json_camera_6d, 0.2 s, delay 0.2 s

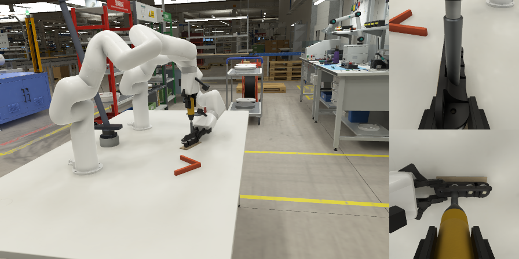R -20 -134 1526, 4 96 27, -56 25 -79, 35. L 11 27 1610, -50 59 -63, -83 -12 55, 28. Camera 507, -4 -96 -27
{"right": {"position": [-0.020, -0.134, 1.526], "rotation": [0.829, 0.118, -0.547, -0.558, 0.247, -0.792], "gripper": 0.035}, "left": {"position": [0.011, 0.027, 1.610], "rotation": [-0.251, -0.796, -0.551, -0.827, -0.120, 0.550], "gripper": 0.028}}

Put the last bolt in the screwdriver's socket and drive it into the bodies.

{"right": {"position": [-0.020, -0.145, 1.523], "rotation": [0.828, 0.120, -0.548, -0.559, 0.249, -0.791], "gripper": 0.000}, "left": {"position": [0.009, 0.033, 1.612], "rotation": [-0.253, -0.789, -0.560, -0.829, -0.122, 0.546], "gripper": 0.000}}
